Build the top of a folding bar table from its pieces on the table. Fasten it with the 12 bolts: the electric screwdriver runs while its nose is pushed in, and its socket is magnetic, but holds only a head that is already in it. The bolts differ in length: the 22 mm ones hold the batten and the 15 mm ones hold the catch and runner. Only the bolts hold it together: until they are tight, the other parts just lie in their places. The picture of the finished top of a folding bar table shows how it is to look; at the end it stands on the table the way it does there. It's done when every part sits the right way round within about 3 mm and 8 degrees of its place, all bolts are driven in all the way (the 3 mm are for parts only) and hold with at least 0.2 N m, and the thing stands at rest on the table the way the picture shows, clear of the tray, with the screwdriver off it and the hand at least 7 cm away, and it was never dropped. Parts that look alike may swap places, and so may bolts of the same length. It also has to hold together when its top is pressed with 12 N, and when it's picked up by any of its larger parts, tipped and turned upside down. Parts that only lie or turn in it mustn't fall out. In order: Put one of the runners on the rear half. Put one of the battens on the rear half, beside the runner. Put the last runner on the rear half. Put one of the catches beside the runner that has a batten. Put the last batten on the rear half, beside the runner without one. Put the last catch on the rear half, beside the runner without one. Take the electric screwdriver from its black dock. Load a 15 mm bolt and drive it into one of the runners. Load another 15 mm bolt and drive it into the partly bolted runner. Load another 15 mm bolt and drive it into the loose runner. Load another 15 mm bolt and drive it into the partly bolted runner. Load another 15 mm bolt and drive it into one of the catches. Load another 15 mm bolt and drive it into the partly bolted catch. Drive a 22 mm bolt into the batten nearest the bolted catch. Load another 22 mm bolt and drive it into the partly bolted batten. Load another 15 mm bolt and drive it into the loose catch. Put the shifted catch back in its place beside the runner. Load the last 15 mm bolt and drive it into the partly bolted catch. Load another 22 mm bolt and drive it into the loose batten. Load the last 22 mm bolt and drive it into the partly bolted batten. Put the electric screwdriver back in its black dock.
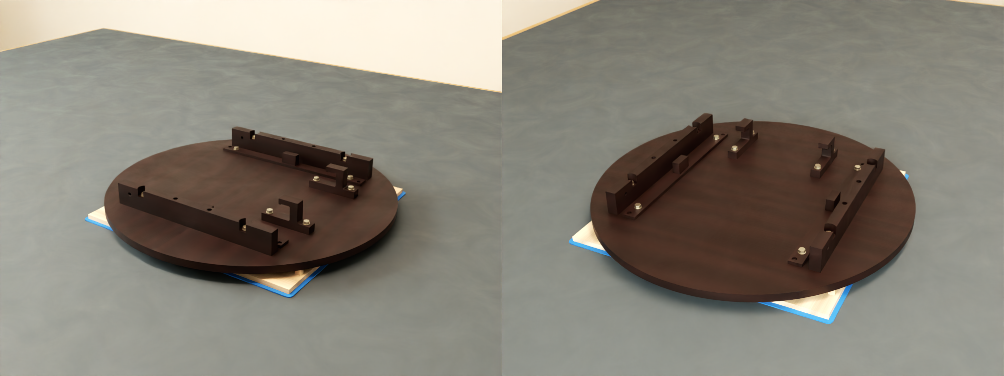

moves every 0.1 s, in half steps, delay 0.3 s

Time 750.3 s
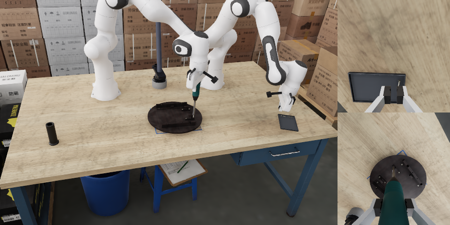C533 R542684589502600499453500411036e445582640 L671725608489599501519501598009e610591656

L500516500
hold
hold
hold
hold
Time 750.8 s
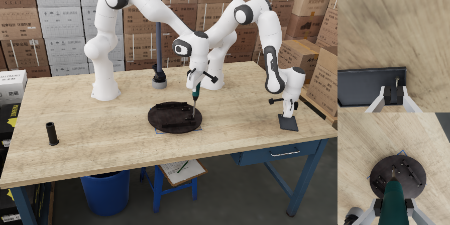C533 R542684589502600499454500411036e445582640 L678734608500600500526500597009e614597651

hold
hold
hold
hold
hold
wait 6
